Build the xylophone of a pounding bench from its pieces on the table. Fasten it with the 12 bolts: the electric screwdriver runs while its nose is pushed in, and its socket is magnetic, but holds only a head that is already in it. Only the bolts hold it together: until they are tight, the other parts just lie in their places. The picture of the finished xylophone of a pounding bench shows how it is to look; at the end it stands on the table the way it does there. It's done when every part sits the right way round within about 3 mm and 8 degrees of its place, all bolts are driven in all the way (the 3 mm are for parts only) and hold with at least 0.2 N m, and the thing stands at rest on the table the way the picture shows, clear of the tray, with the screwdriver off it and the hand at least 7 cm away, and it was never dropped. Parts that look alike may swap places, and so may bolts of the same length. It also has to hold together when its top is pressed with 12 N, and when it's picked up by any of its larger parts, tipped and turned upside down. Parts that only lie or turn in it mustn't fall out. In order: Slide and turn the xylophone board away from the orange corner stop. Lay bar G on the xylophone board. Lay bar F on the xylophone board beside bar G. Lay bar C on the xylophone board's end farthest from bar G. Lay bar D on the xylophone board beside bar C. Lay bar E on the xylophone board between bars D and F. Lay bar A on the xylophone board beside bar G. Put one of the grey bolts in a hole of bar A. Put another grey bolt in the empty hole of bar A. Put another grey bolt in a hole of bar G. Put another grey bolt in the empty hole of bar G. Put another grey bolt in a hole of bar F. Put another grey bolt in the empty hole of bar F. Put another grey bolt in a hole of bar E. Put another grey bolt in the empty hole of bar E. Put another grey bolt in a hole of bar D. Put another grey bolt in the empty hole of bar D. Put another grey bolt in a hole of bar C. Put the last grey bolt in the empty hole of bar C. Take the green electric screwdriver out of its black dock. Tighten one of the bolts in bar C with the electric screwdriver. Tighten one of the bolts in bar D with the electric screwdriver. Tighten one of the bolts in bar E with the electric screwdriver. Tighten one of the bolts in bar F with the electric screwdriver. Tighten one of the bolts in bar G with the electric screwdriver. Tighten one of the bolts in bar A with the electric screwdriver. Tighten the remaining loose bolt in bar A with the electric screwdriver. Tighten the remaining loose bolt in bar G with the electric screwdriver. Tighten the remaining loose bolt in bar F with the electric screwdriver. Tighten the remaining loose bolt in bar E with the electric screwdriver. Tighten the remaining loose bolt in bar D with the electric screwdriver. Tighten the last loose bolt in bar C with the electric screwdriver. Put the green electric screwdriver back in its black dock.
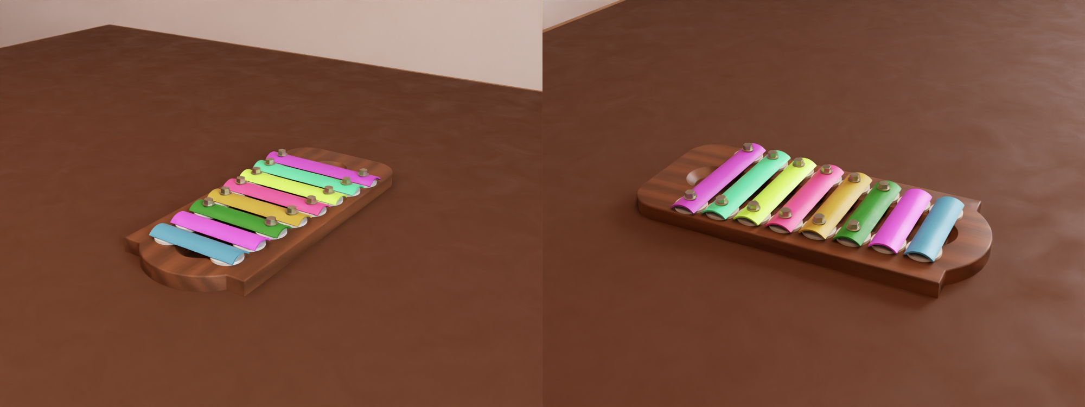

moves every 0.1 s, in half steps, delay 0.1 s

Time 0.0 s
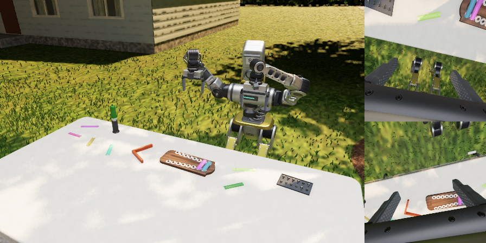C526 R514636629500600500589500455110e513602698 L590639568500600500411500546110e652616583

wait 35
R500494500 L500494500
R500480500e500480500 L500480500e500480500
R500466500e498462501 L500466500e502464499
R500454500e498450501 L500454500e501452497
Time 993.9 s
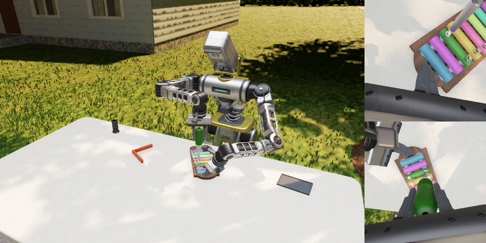C526 R518669543500600499400500507036e472622598 L526708523463585538573501569000e608673537

hold
hold
hold
hold
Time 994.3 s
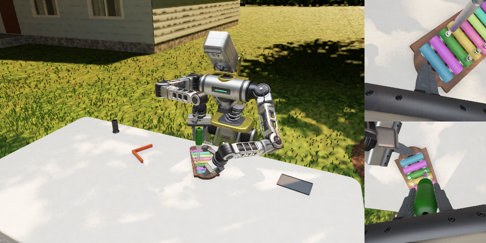C526 R518669543500600499400500507036e472622598 L526708523463585538573501569000e608673537

hold
hold
hold
hold
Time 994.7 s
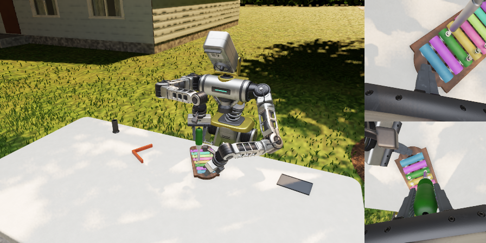C526 R518669543500600499400500507036e472622598 L526708523463585538573501569000e608673537

hold
hold
hold
R500502500
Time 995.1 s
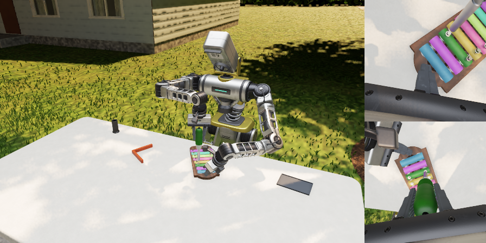C526 R518669543500600499400500507036e472622598 L526708523463585538573501569000e608673537

R498508501
R498512501
R500510500
R502508499
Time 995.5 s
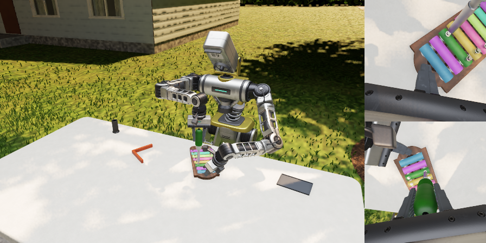C526 R518672544500600499400500507036e472623598 L526708523463585538573501569000e608673537

R501506497
R499504498
R499504498
hold
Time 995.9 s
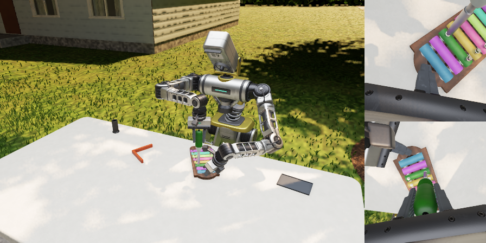C526 R518673543500600499400500507036e472624598 L526708523463585538573501569000e608673537

R502502499
R502502499
R499502498
hold
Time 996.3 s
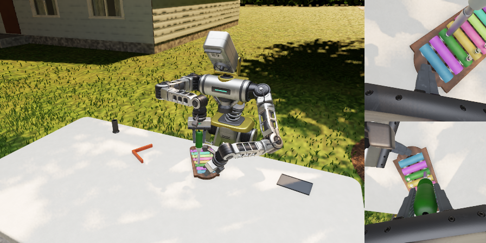C526 R518673543500600499400500507036e472624598 L526708523463585538573501569000e608673537

R497504499
R496504498
R494504499
hold
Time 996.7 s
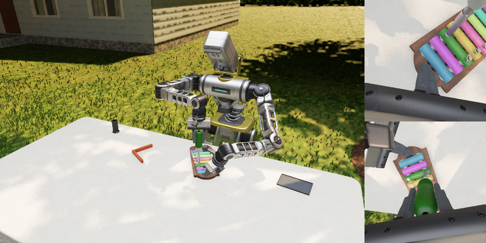C526 R517674543500600500400500507036e471624598 L526708523463585538573501569000e608673537

R497500499
hold
hold
hold
